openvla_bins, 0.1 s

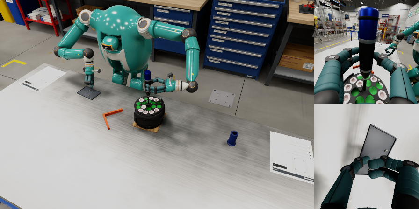R -477 -136 1599, -3 92 40, -13 39 -91, 0, tips 0 0 146, 12 11 108, -12 11 109. L -45 -110 1216, -100 -4 6, 7 -67 74, 28, tips 0 23 145, 12 -23 146, -12 -23 146. Base. Camera 1007, -1 -74 -67

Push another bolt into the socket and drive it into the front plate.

128 128 128 128 128 128 0 128 128 128 128 128 128 128 128 128 128 129 128 128 128 128 27 128 128 128 128 128 128 128 128 128 128 128 128
